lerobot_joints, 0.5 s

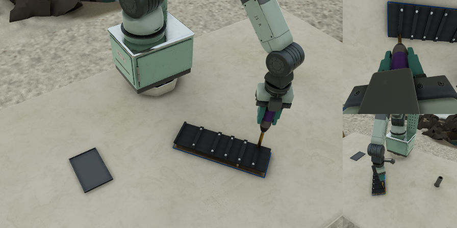R joints -17 46 -4 92 4 42 51, 516 105 166, -1 0 -100, -64 -77 1, 33. Camera 944 -500 898, -59 36 -72, 53 85 -1
{"j1.pos": -17.3, "j2.pos": 46.3, "j3.pos": -4.0, "j4.pos": 91.9, "j5.pos": 4.4, "j6.pos": 42.1, "j7.pos": 50.9, "grip.pos": 35}

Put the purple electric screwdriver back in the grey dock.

{"j1.pos": -17.1, "j2.pos": 45.1, "j3.pos": -3.4, "j4.pos": 91.5, "j5.pos": 3.6, "j6.pos": 43.7, "j7.pos": 48.9, "grip.pos": 0}
